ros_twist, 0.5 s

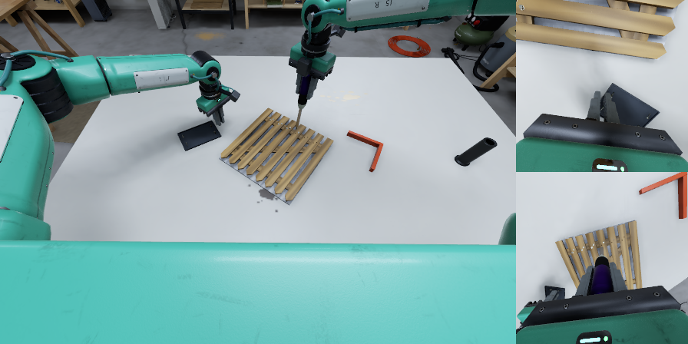R 655 -137 208, 0 -1 -100, -64 -77 1, 29. L 681 148 59, 1 -4 -100, -78 63 -3, 7. Base. Camera 125 0 611, 52 0 -86, 1 -100 0

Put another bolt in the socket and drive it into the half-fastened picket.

right_twist: {linear: {x: 0.000, y: 0.000, z: 0.000}, angular: {x: 0.00, y: 0.00, z: 0.00}}
right_gripper: {position: 0.000}
left_twist: {linear: {x: 0.072, y: 0.086, z: -0.026}, angular: {x: 0.06, y: -0.01, z: -0.99}}
left_gripper: {position: 0.009}
cmd_vel: {linear: {x: 0.000, y: 0.000}, angular: {z: 0.000}}
